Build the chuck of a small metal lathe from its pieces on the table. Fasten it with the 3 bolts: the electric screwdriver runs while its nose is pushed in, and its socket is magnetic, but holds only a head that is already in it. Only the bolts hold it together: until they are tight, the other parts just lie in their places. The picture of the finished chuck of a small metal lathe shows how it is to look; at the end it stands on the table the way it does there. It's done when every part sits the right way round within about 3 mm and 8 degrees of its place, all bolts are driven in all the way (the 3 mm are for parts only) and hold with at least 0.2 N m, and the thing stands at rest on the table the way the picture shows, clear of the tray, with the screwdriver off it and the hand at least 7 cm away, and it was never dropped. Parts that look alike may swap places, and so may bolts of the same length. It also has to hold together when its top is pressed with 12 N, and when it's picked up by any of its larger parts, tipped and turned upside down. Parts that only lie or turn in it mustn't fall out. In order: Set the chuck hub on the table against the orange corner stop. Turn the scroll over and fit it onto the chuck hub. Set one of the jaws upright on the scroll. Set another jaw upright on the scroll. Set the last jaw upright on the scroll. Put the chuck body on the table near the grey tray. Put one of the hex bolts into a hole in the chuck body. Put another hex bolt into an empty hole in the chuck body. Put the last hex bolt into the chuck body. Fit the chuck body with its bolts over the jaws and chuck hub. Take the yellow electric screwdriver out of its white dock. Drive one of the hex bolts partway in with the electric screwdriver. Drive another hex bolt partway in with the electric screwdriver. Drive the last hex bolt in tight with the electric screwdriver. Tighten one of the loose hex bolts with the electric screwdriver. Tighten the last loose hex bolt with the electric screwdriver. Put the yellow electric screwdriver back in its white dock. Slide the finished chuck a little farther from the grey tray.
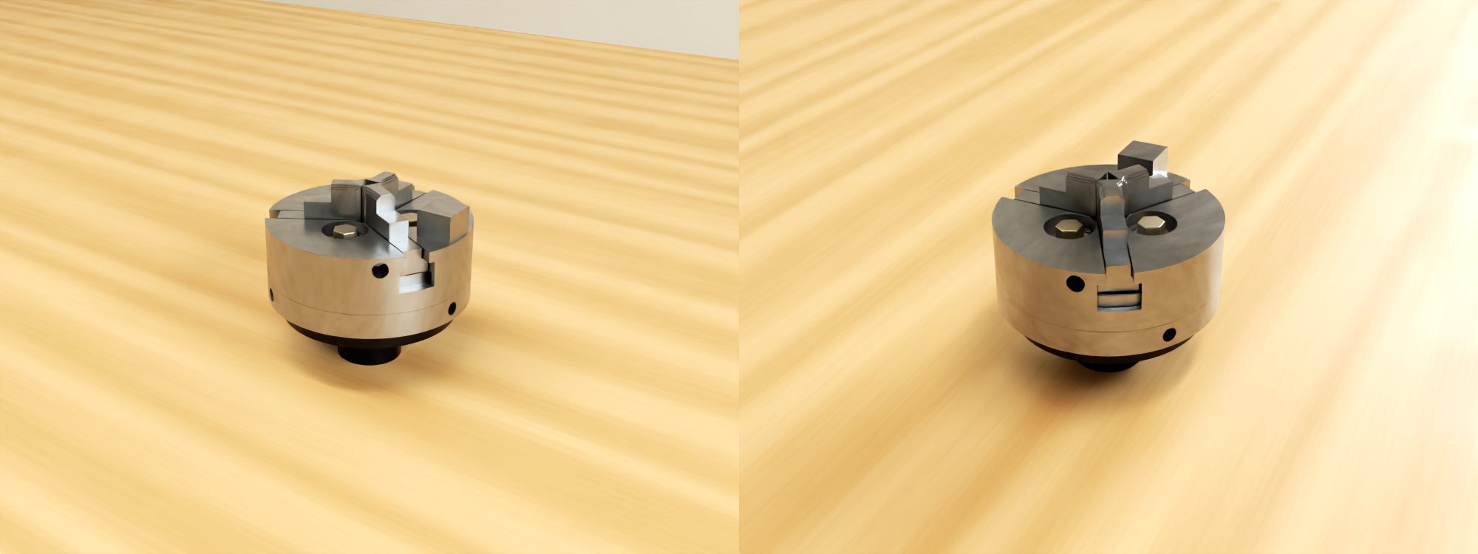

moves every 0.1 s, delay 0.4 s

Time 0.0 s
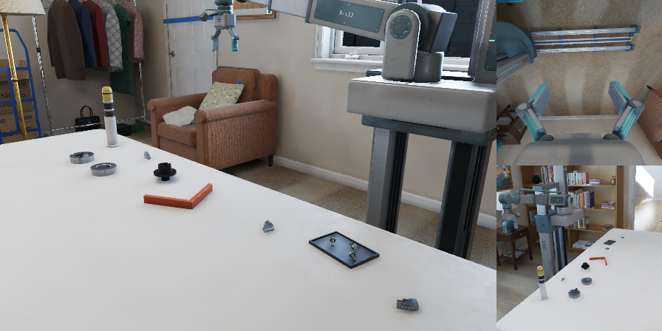C518 R476513647500600499430501572096e493461630

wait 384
R500500500500500500484
R499502496
R497505491
R495511480
R492516471
R490522461
R487525453
R485527450
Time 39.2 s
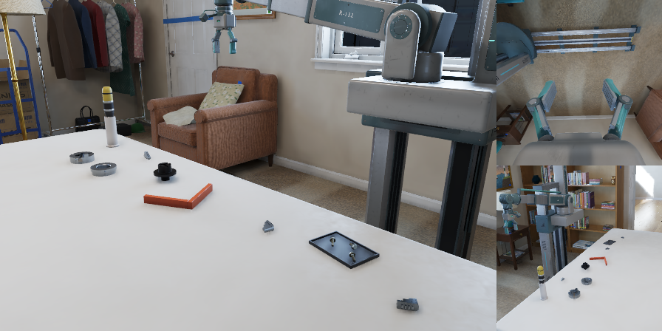C518 R475515644500600499430501572080e492462628

R483526449
R482527449
R481527448
R482527446
R483529444
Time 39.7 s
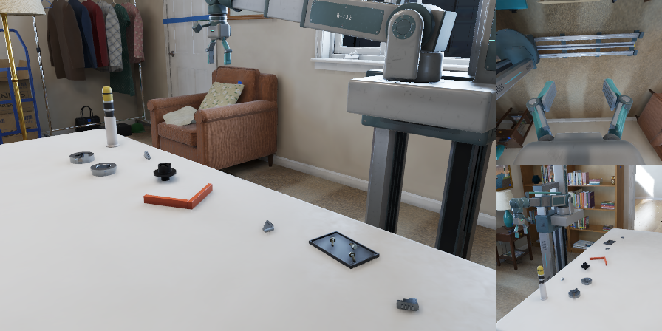C518 R470525626500600499430501572080e489471611

R484529445
R483529447
R483528448
R483528448
R483528447
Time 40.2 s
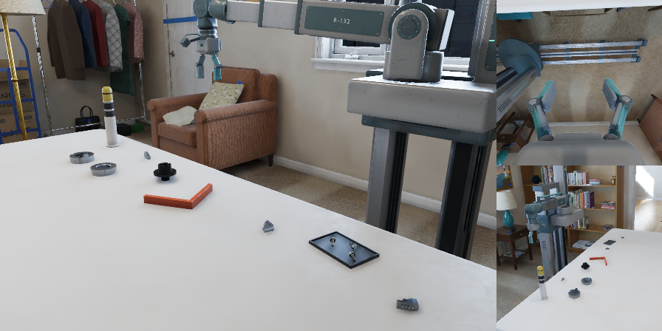C518 R463536604500600499430501572080e483482591

R482528447
R481527447
R481526447
R482526447
R485526447
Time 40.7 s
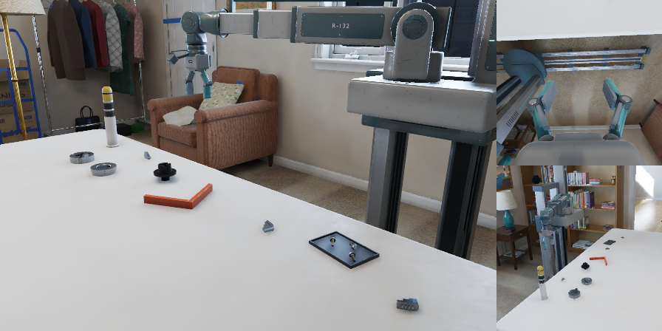C518 R455548582500600499430501572080e478492572

R485527448
R485528448
R482527449
R482526449
R482525448
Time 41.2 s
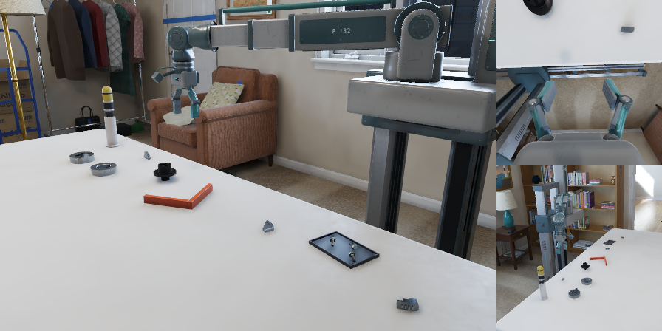C518 R448560560500600499430501572080e471501553

R483525447
R484524450
R486523455
R489520464
R492514474
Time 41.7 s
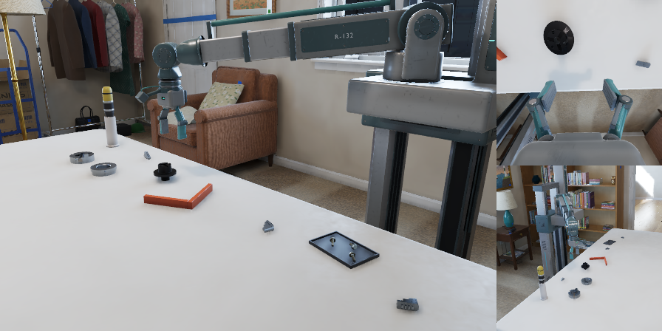C518 R441571538500600499430501572080e465511535

R494508484
hold
hold
hold
hold
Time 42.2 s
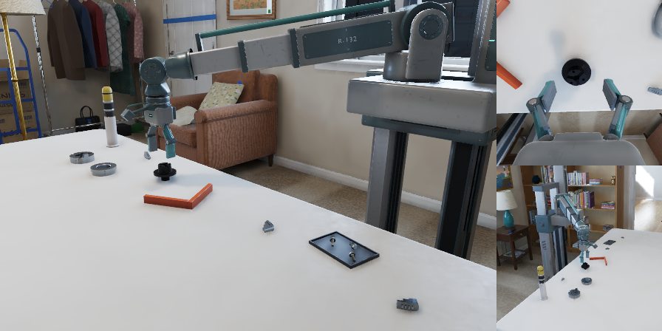C518 R436578523500600499430501572080e460517523

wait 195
R500500500500500500480
R502503501
R505507503
R507512504
R506515504
R504517502
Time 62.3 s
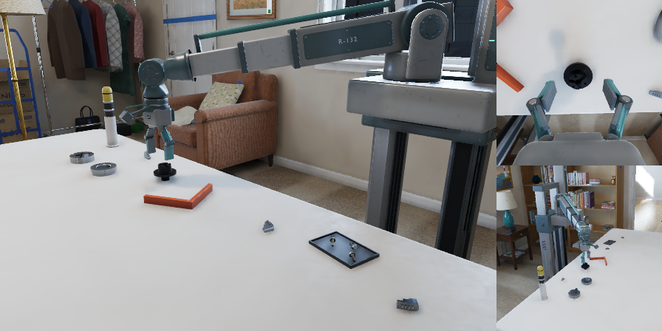C518 R436578523500600499430501572079e460518522

R503516501
R502512500
R501506500
hold
R500501500500500500470
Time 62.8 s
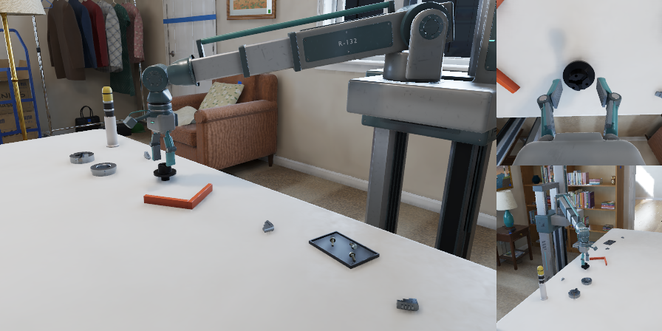C518 R438585524500600499430501572060e462523523

hold
hold
hold
hold
hold
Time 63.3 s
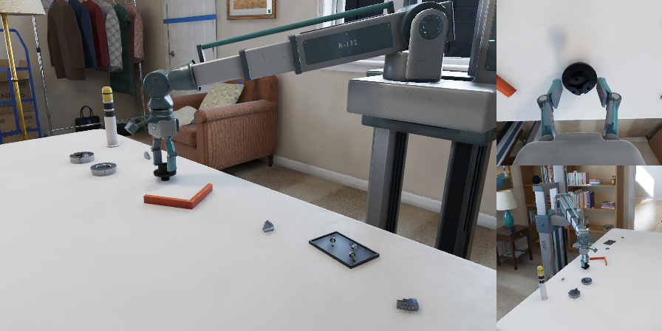C518 R438586524500600499430501572060e462524523

hold
hold
R500500500500500500490
hold
hold
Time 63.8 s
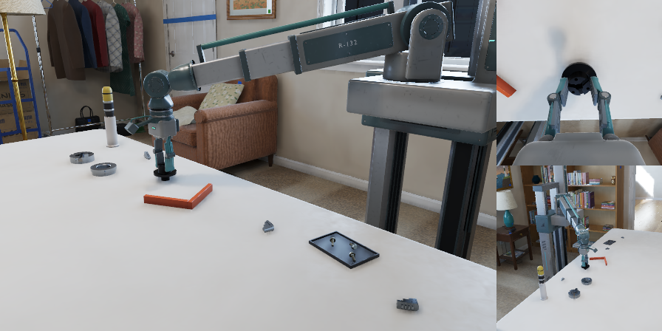C518 R438586524500600499430501572038e462524523

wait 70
R500498500
R501493499
R502487495500497500500
R508484484500492500500
R513483472500486500500
R520487461500481500500
R523490456500478500500
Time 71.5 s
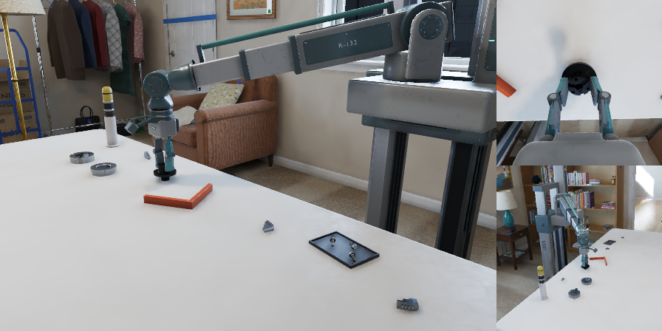C518 R438585524500600499430501572038e462523523

R525496452500476500500
R524499451499476500500
R524503452499476500500
R523505454499477500500
R522508458500478500500
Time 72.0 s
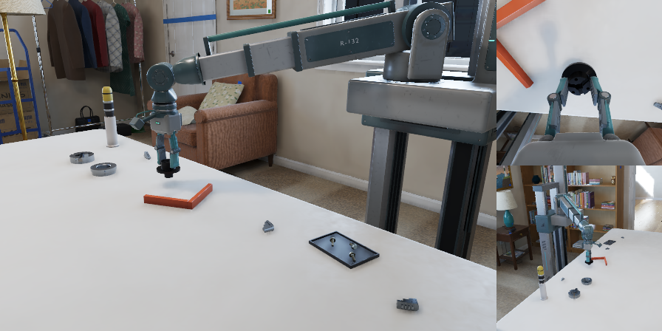C518 R445580511500600499416501554038e470518510

R520509462500481500500
R515508471500485500500
R510505480499490500500
R505502490
R502500495
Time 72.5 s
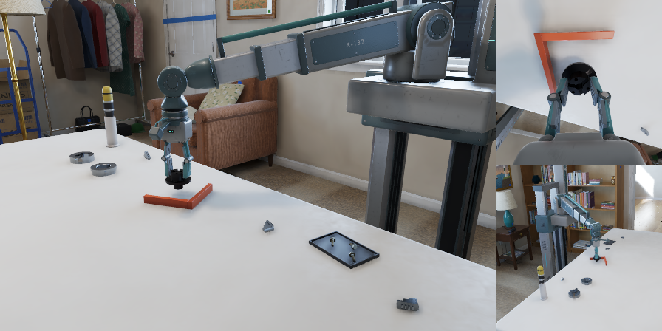C518 R455582492500600499403501523038e479521494

hold
hold
hold
hold
hold
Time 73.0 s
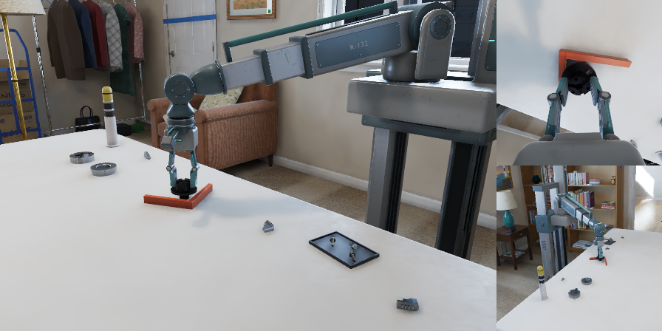C518 R458584485501600499401501511038e481522490

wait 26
R501499499
R502500496
R503500493501500500500
R504501491
R505501490501501499500
R505501490
R505501491
R503503494
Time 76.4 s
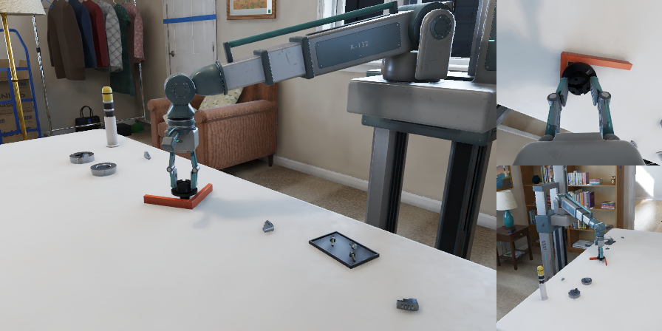C518 R459584483500600499401501511038e482522488

R502504497
hold
hold
hold
hold
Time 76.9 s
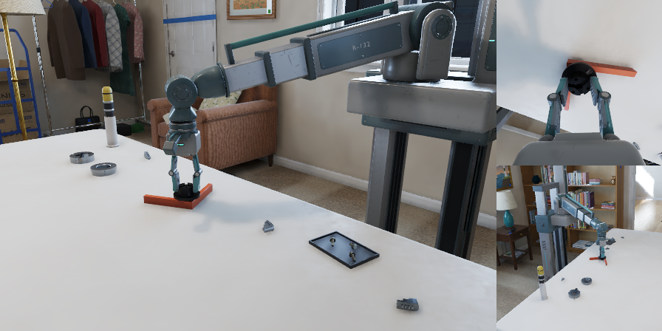C518 R461586480501600500401501512038e483523486

hold
hold
hold
hold
R500501500500500500520
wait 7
R500498500
R500494500
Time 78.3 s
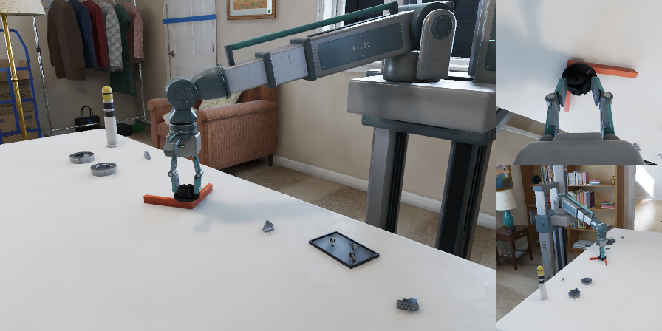C518 R461586480501600500401501512058e483524486

R500488500500500500538
R500483499
R500480499
R500481500
R500484501
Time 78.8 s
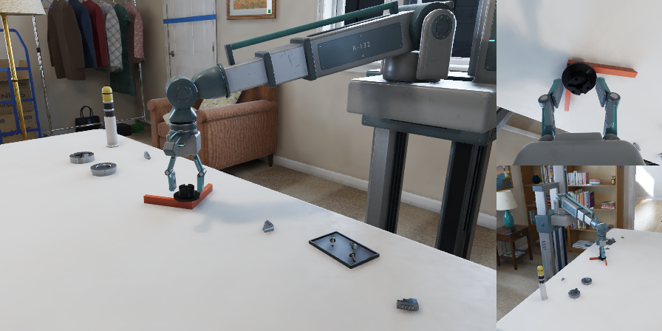C518 R461585480501600500401501512058e483522486

R500490501
hold
hold
hold
hold
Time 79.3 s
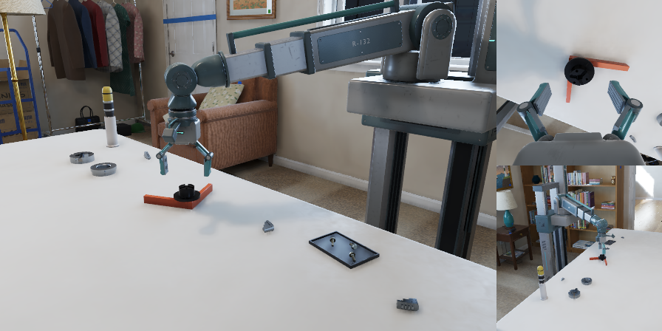C518 R461577480501600500401501512096e483516486

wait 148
R499495500
R498489501501500500500
R489488508505500500500
R478493518511499500500
R465501527516498500500
R457505533520497500500
R452507536522497500500
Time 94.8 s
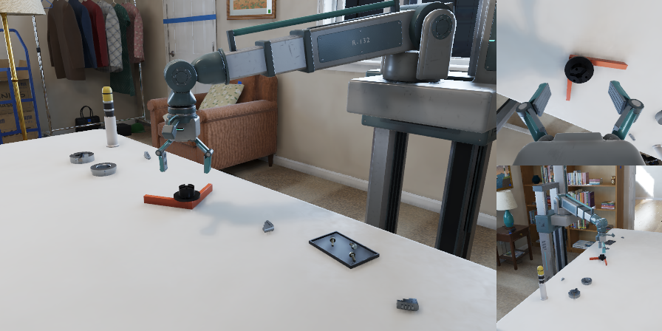C518 R460575480501600500401501512096e483514485

R451507537524498499500
R451507537524498499500
R451507537524498499500
R453507538524497500500
R454508538524497500500
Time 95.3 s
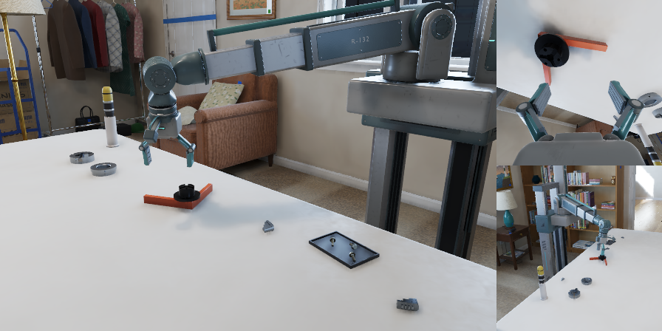C518 R443576494501596528400499509096e466517483

R455509538523497499500
R455508537523497499500
R453507537523497499500
R452507536524497499500
R451507536524497499500
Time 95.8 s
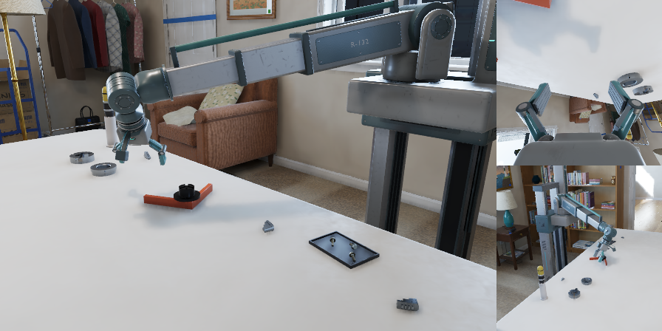C518 R423579510501581558400498505096e446528481

R451506536524497499500
R455506535522497499500
R460505531520497499500
R469504524515498499500
R477503516511498500500
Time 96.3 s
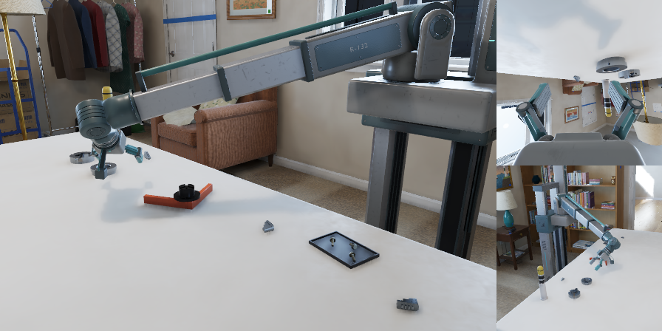C518 R403582525500558582400499500096e427543483

R487501509
R494501504503499500500
hold
hold
hold
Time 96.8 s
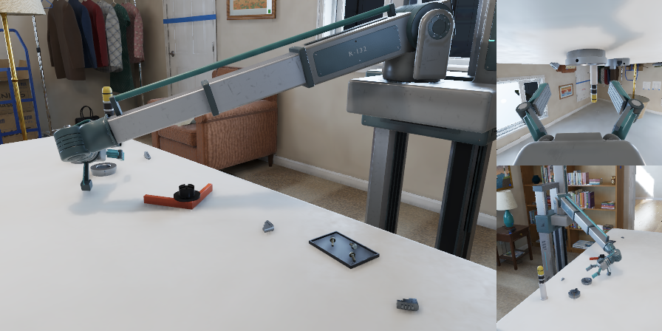C518 R391583535498540592400500498096e415554486

R500500500
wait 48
R500501500500500500496
R499504503
R498508506
R497513509501500500507
R497518510
R498519509
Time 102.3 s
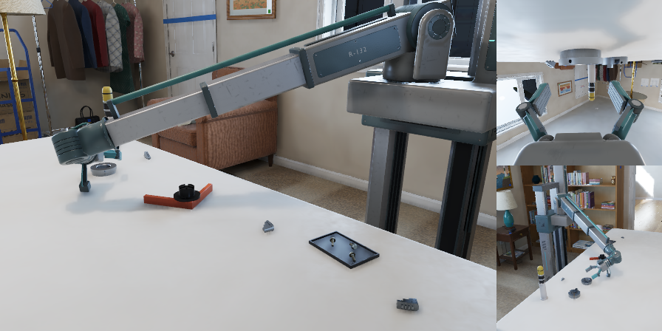C518 R390584535497538592400501497096e414555486

R499517506
R500514503
R500511501
R500508501
hold
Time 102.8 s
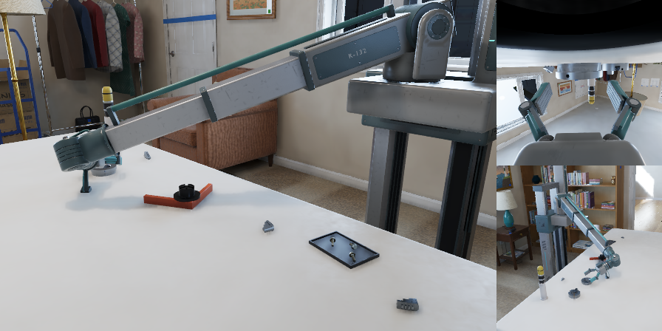C518 R389590539498537593400501497092e413561489

hold
R500500500500500500472
hold
hold
hold
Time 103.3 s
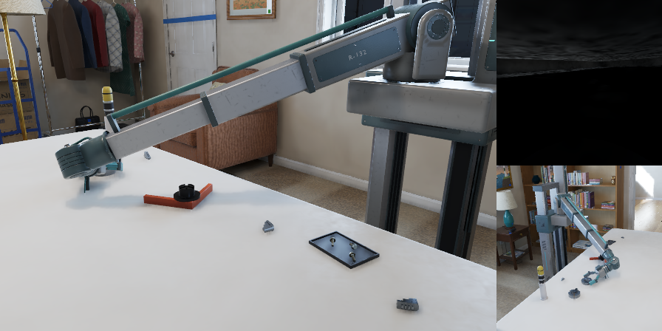C518 R389594539497537593400501497092e413564490

hold
hold
hold
hold
hold
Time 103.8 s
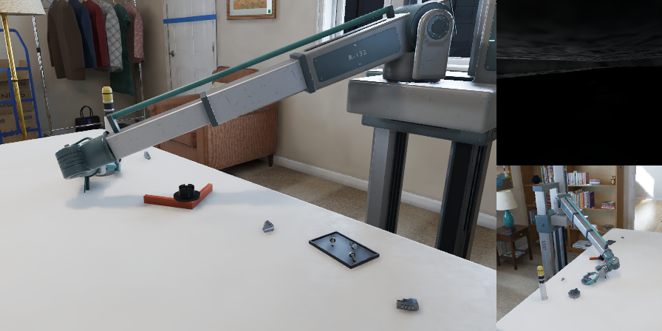C518 R389594539497537593400501497075e413564490

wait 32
R500496500
R500490500
R503484498497501500500
R508479495493503498500
R514479491487505496500
R518482488483506494500
R520486487480506494500
R520488486479506494500
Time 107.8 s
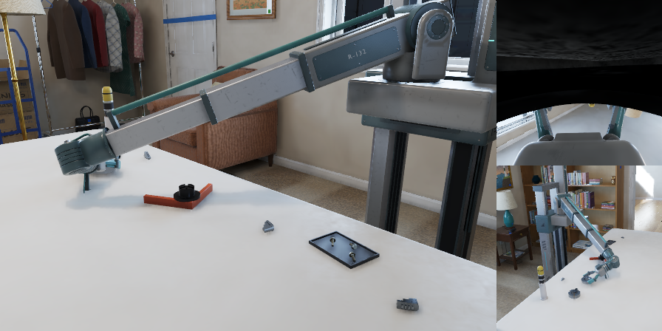C518 R390590539499540591400501498075e414559490

R520490486478505494500
R520491485478505494500
R521493486478504494500
R521493486477504495500
R521494486477504496500
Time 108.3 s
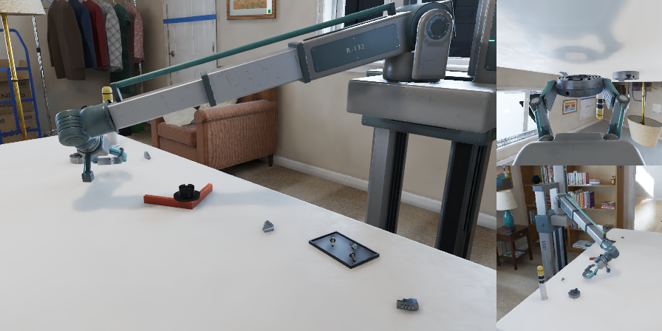C518 R398584533511566574401511505075e415542493

R521494485477504497500
R521494485477504498500
R521495485477504498500
R520496485476504499500
R520496485476503499500
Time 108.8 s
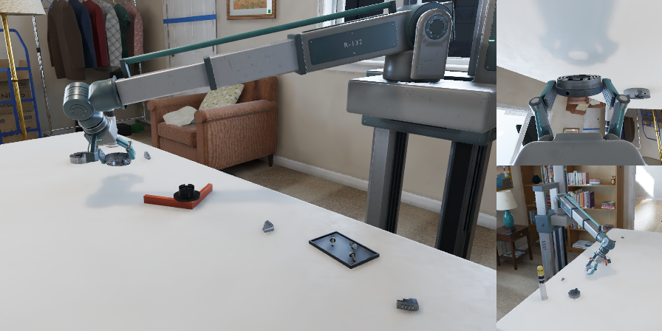C518 R406582527519584551402519506075e420529500

R519496485476504500500
R519496484477504500500
R519497483477504501500
R519498483477504502500
R519499483477504503500
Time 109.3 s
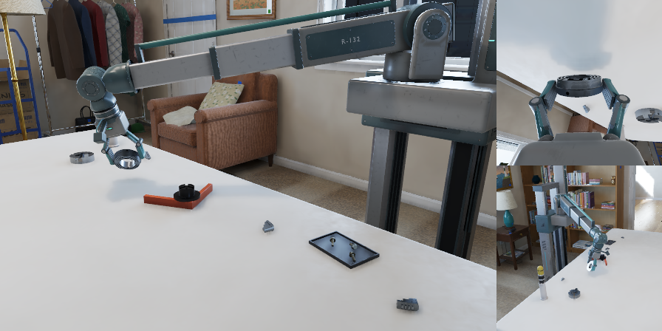C518 R415580521522596519403522504075e426522511

R520499484477504503500
R521499485477504503500
R521499485476504504500
R520499486477504504500
R519499485477504505500
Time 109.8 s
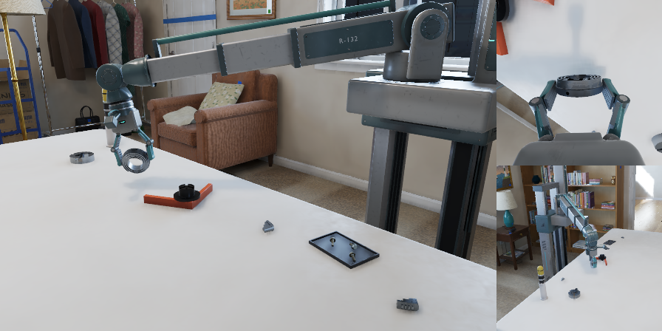C518 R423580514520597485402520502075e436521521

R518501486477505506500
R519503486477505506500
R519504487478506507500
R520504487479507507500
R520504486479508508500
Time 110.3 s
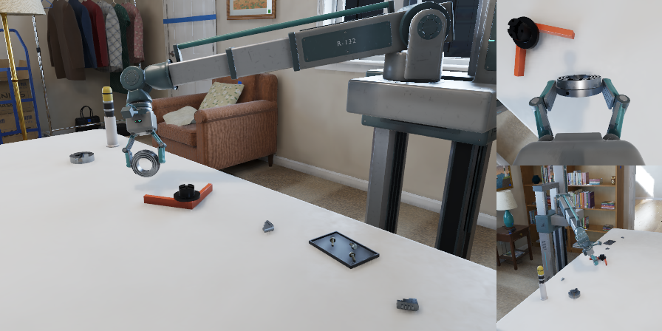C518 R431580508512587453401514502075e448525531

R520505487480508508500
R517506488482508508500
R514508490485508507500
R510509493489506505500
R507512496
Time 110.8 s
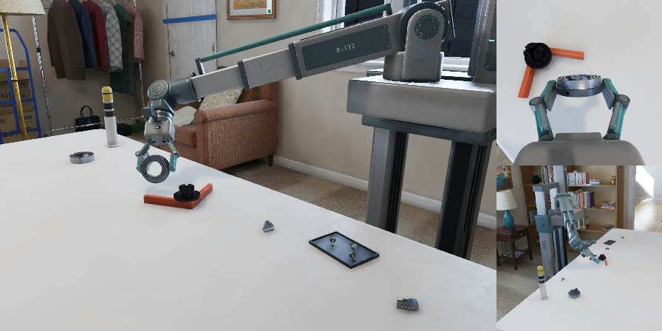C518 R439583501497569428401505509075e464536539

R504512499
hold
hold
hold
R500499500499500500500
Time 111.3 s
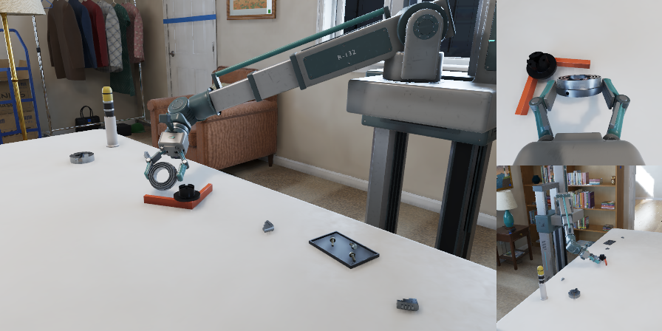C518 R443587498487557419401500517075e473545540

hold
hold
hold
hold
hold
hold
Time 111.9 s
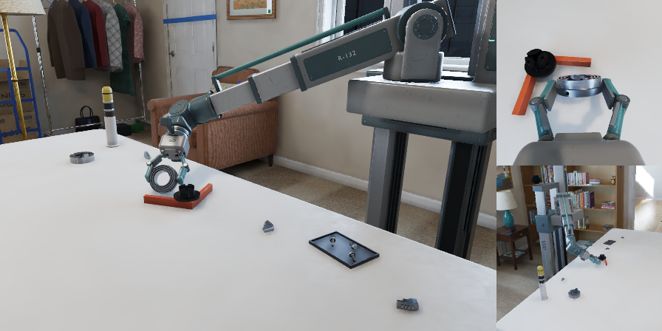C518 R443588499487557419401501516075e473546540

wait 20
R501501501
R501502501
R501502501
R500502500500501500500
R501501500502501500500
R501500501505500500500
R501500503508500499500
R500500504510500498500
R501501504513500498500
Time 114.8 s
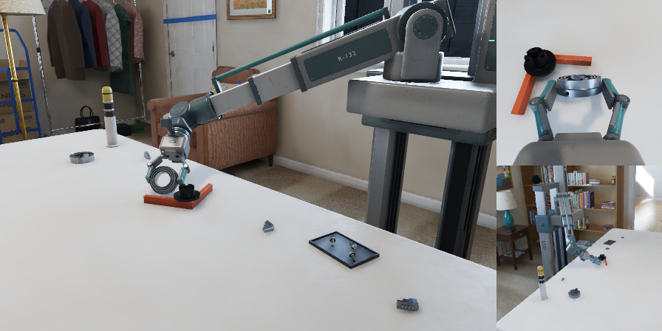C518 R443589499486557419401501517075e474547540

R501501505516500497500
R501502505520500497500
R501502505522500496500
R501502504524500496500
R501502504524500496500
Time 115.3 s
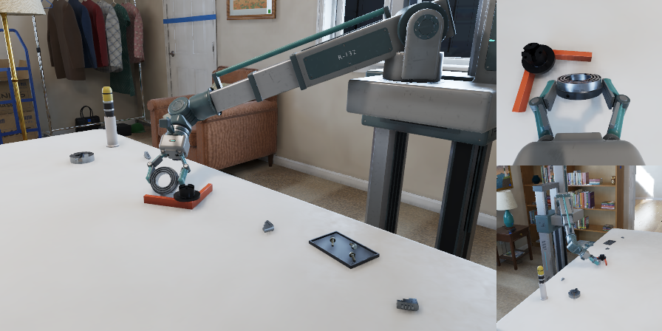C518 R444590500488567427401500517076e474541537

R501502503524500496500
R500503503524500496500
R500503503524500496500
R500503503524500496500
R500503503523500496500
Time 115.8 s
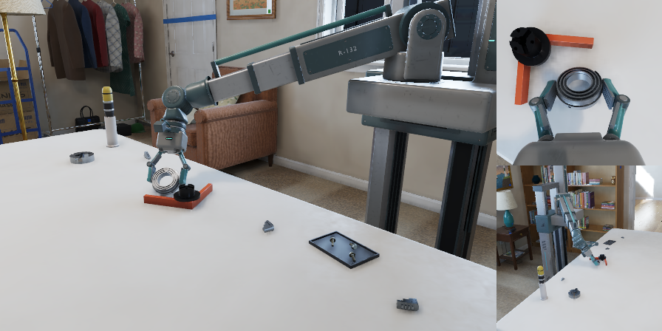C518 R444591502492588453401500517076e472533525

R500503503522500496500
R500503503522500496500
R500503502521500496500
R500503502519500497500
R500503502517500497500
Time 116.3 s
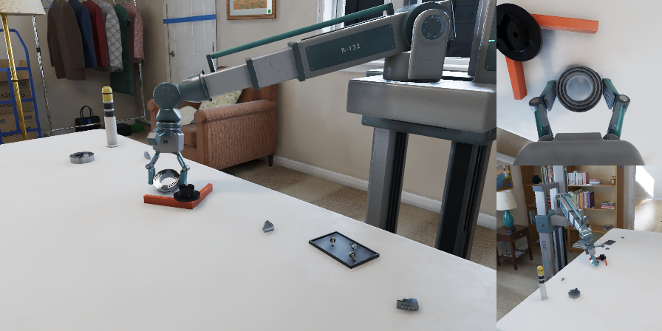C518 R444592503498599485401500517076e469529510

R500503502514500498500
R500502502511500498500
hold
hold
R500499500501500500500
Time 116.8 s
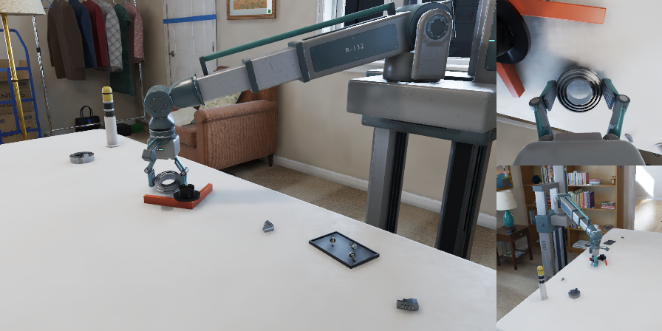C518 R444594504503599516401500517076e466531498

hold
hold
hold
hold
hold
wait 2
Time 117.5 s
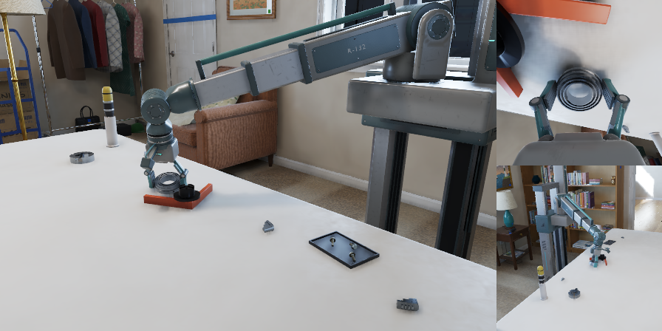C518 R444594504504598521401500517075e465532495

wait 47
R501498500
R501492501
R501485501
R502475499500503500500
R502468494499506501500
R502461487498512503500
R502458482497516504500
R504461478496520505500
R505467477496522505500
R506476476496522505500
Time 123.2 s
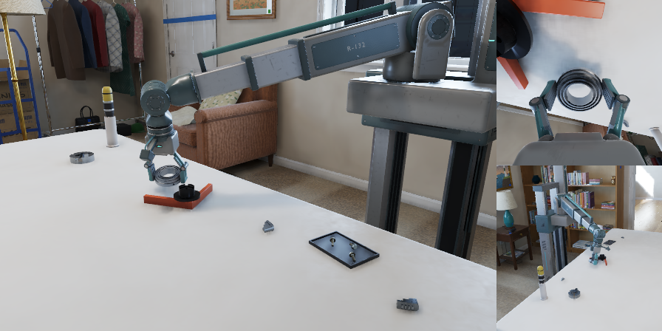C518 R445586503504598520402500521075e466524495

R507483476495522504500
R506488476495522504500
R506492476495523504500
R505497477495523503500
R506502477495523503500
